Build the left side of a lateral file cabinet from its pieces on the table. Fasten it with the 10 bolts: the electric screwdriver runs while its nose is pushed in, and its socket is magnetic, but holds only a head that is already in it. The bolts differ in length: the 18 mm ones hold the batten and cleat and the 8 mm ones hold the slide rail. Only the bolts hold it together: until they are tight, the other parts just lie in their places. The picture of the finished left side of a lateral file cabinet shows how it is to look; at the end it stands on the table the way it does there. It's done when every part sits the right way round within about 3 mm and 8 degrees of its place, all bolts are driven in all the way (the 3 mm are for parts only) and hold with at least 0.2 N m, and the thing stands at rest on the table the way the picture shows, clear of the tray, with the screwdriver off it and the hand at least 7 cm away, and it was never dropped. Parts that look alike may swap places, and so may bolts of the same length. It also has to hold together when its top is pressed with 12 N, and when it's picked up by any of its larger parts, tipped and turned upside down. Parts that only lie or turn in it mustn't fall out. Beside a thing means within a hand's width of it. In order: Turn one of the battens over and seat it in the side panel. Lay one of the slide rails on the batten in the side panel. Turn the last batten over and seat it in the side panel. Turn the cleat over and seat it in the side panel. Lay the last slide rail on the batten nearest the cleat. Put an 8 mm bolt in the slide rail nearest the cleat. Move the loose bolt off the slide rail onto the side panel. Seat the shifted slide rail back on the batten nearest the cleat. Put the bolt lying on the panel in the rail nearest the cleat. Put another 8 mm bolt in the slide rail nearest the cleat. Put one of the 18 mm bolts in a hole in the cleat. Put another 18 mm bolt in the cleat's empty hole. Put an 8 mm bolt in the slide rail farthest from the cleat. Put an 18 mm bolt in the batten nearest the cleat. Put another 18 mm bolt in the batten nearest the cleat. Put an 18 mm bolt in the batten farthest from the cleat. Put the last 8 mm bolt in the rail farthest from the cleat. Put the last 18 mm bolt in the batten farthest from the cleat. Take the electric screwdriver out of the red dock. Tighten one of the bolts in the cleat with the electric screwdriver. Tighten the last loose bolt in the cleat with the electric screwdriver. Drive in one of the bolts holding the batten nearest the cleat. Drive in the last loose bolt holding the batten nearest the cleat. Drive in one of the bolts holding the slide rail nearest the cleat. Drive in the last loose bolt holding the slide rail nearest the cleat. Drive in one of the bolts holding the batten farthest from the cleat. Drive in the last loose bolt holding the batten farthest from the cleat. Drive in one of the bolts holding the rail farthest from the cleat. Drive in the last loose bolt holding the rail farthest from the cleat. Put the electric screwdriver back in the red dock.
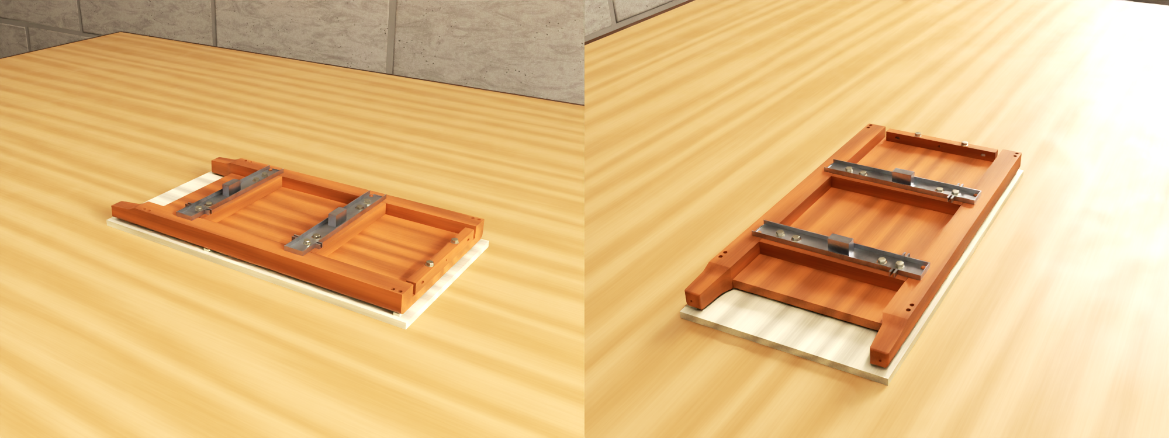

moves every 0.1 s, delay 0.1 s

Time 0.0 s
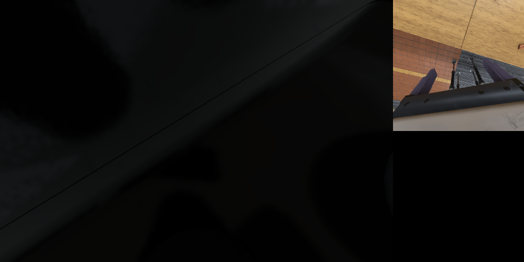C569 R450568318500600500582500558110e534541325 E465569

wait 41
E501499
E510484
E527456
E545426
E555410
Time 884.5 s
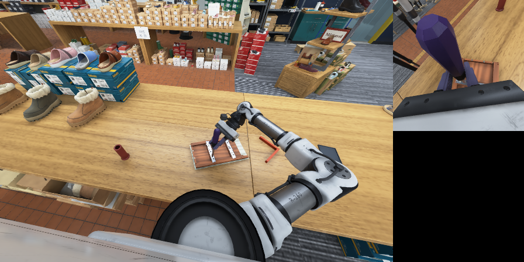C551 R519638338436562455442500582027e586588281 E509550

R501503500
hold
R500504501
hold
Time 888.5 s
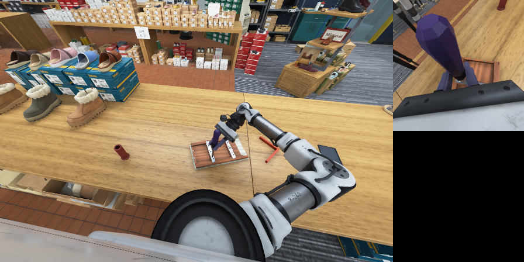C551 R519639338436562454441500581028e586589281 E509550

hold
hold
hold
hold
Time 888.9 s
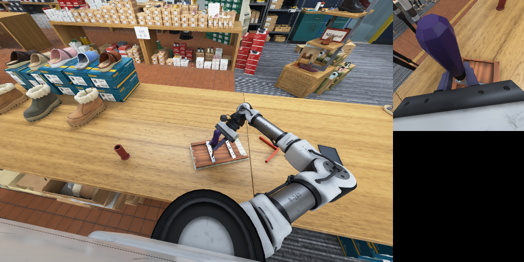C551 R519639338436562455442500582028e586589281 E509550

hold
R500501500
R500500500
R500499500
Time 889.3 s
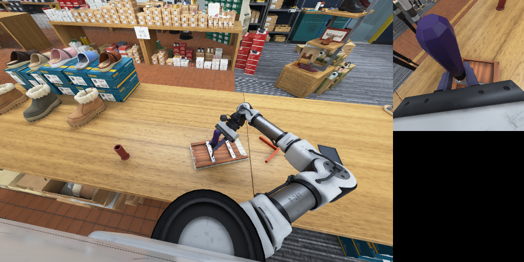C551 R519639338436562455442500582028e586589281 E509550

hold
hold
R501501500
hold
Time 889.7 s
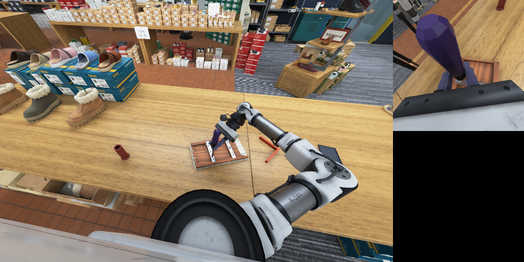C551 R519639338436562455442500582028e586588281 E509550

hold
hold
hold
hold
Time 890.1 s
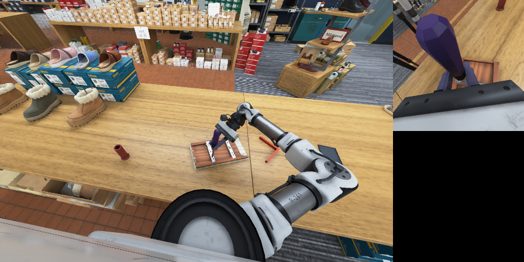C551 R519639338436562455442500582028e586588280 E509550

hold
hold
hold
hold
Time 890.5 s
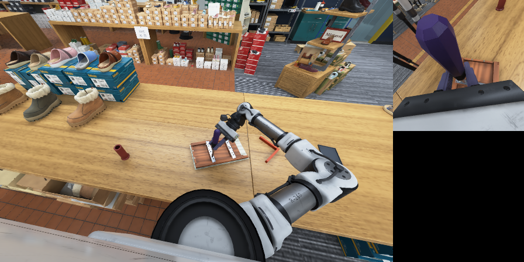C551 R519639338436562455442500582028e586588280 E509550

hold
hold
hold
hold
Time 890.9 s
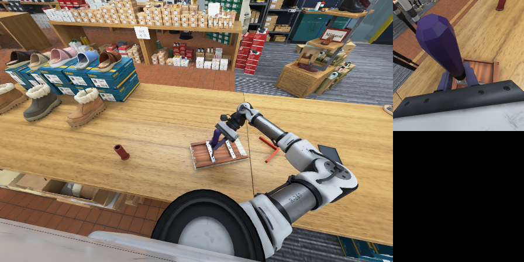C551 R519639338436562455442500582028e586588280 E509550

hold
hold
hold
hold
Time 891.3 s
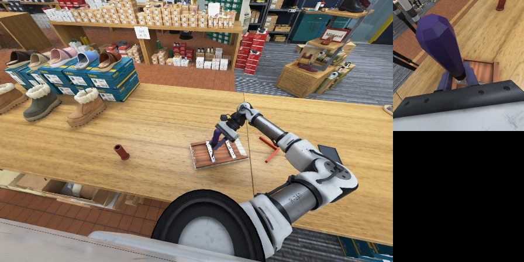C551 R519639338436562455442500582028e586588280 E509550

hold
hold
hold
hold
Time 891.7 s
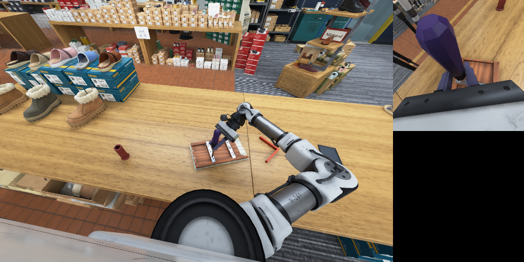C551 R519639338436562455442500582028e586588280 E509550

hold
hold
hold
R500500502498500499500
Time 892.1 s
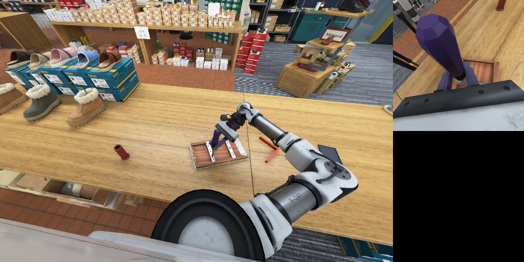C551 R519639338436562455442500582028e586588280 E509550

R500499506495500498500
R498499511490500497500
R497499516485500496500
R496501519482501495500
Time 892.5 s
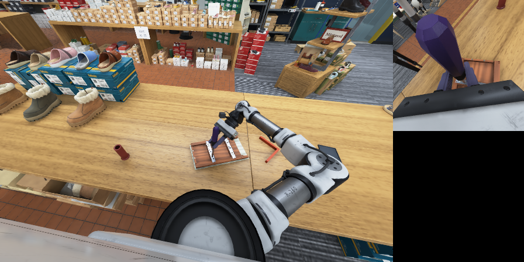C551 R518639341437558448442510581028e584588285 E509550

R495502519482501495500
R496503516485500495500
R497502514487500496500
R498500510491500498500
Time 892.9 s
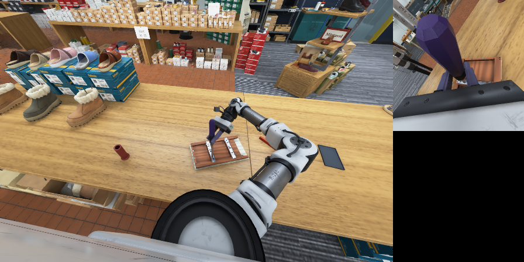C551 R516639348440549437444531577028e575588300 E509550

R499497506494500499500
R500494503
R500491501501500500500
R499487504507500502500
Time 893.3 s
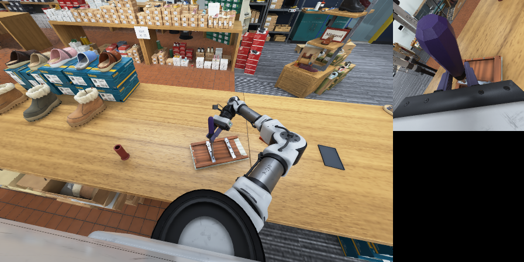C551 R516638351442545432445540574028e570588305 E509550

R499484507514500504500
R499487510520500505500
R498493511525500506500
R498500509522500505500
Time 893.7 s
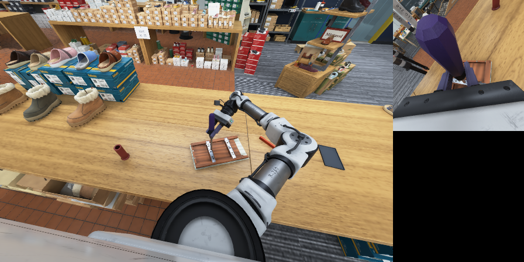C551 R515633354439555443443520580028e574585302 E509550

R498505507517500504500
R499506504509500502500
R500504501
R500502500
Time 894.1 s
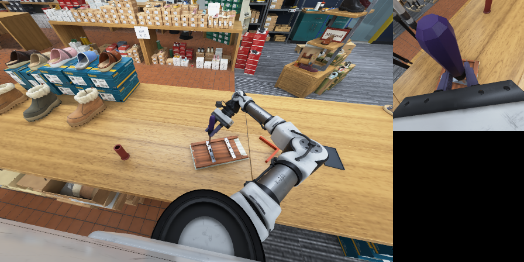C551 R515635356436562455442500582028e578586297 E509550

hold
hold
hold
hold
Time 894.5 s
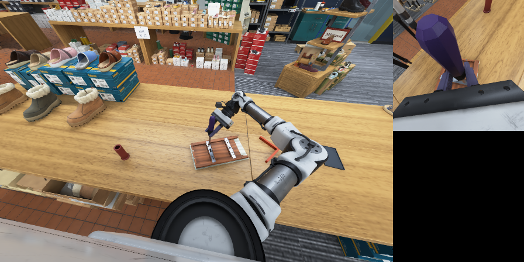C551 R515636356436562455443500582028e578586297 E509550

hold
hold
hold
hold
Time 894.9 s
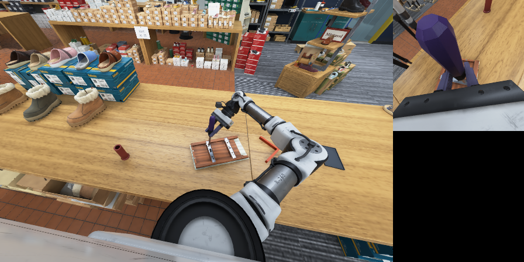C551 R515636356436562455443500582028e578586297 E509550

hold
hold
hold
hold
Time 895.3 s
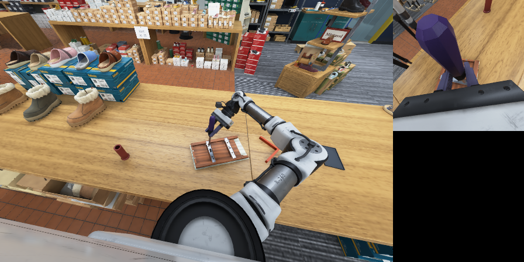C551 R515636356436562455443500582028e578586297 E509550

hold
hold
hold
hold
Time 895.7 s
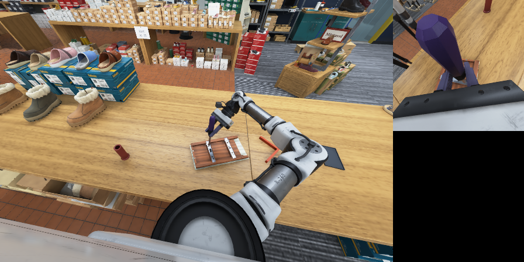C551 R515636356436562455443500582028e578586297 E509550

hold
hold
hold
hold
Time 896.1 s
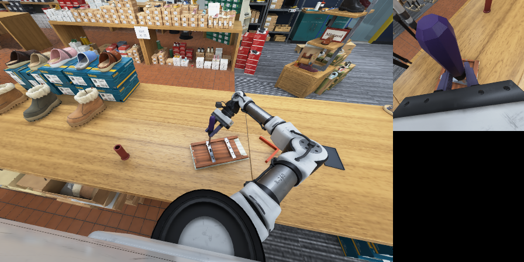C551 R515636356436562455443500582028e578586297 E509550

hold
hold
R500501500
R500502500
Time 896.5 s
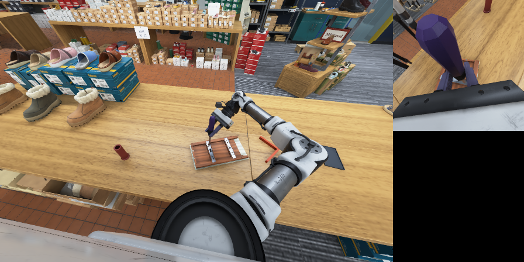C551 R515636356436562455443500582028e578586297 E509550

R501502500
R501502500
R500502500
R500502500
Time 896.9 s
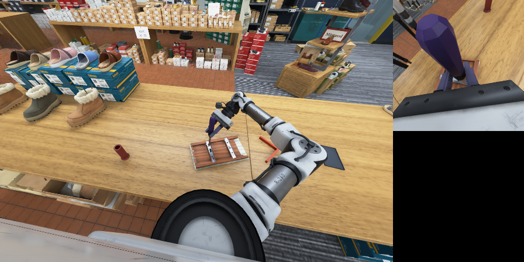C551 R515637356436562455443500582028e578587297 E509550

R500503500
R500504500
R500504500
R500504500
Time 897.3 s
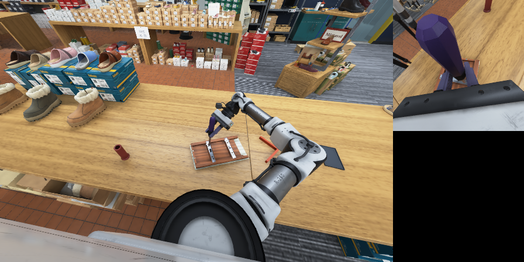C551 R515637356436562455443500582028e577587297 E509550

R500504500
R499504500
R499504501
hold
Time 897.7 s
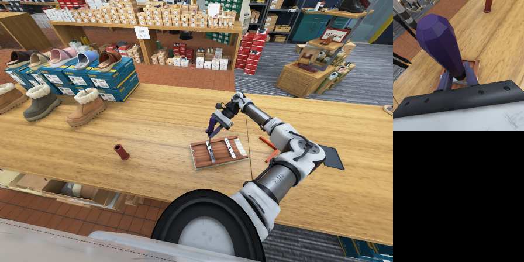C551 R515637356436562455442500582028e577587297 E509550

R501504500
hold
hold
hold
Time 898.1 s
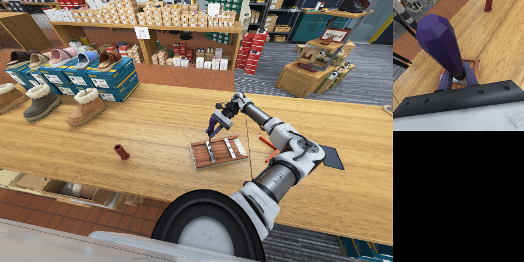C551 R515637356436561454442501582027e577587298 E509550

R501504500
hold
hold
R498503500
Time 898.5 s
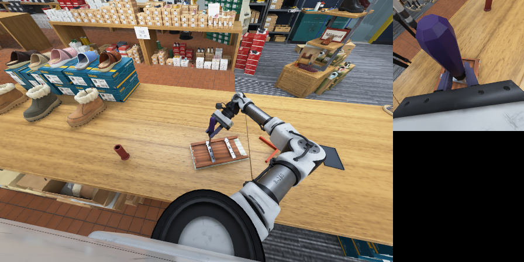C551 R515638356436562454442501582027e577587297 E509550

R499501501
R501499501
R501498500
R499498499
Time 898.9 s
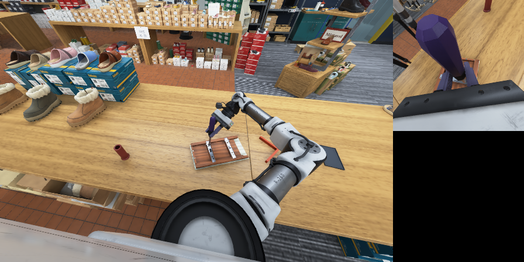C551 R515637356436562455443500582027e577587297 E509550

hold
hold
hold
hold
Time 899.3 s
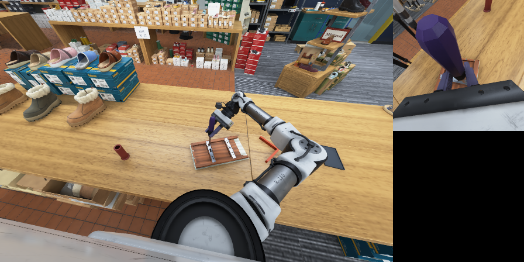C551 R515637356436562455443500582027e578586297 E509550

R500500500
hold
R500501500
hold
